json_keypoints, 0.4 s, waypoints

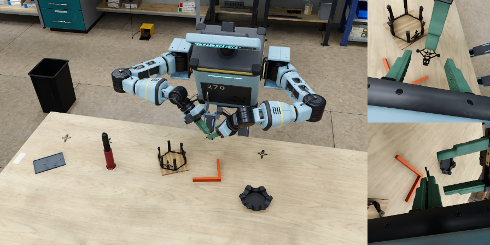R 445 -43 963, 24 67 -70, 26 65 71, 2. L 459 -4 971, -24 -65 -72, -94 34 1, 60. Base. Camera 1745 185 2098, -75 -19 -64, -23 97 -3
{"right": {"points": [415.9, -122.8, 1047.0, 442.1, -49.7, 954.9, 447.7, -35.4, 970.4]}, "left": {"points": [488.2, 75.0, 1056.6, 421.2, 10.1, 971.1, 496.8, -17.3, 970.4]}, "base": [0.0, 0.0, 0.000]}

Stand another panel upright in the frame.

{"right": {"points": [430.3, -197.6, 1043.0, 442.8, -165.7, 927.5, 451.5, -149.2, 934.8]}, "left": {"points": [491.8, 84.2, 1067.0, 424.8, 19.4, 981.5, 500.3, -8.0, 980.8]}}
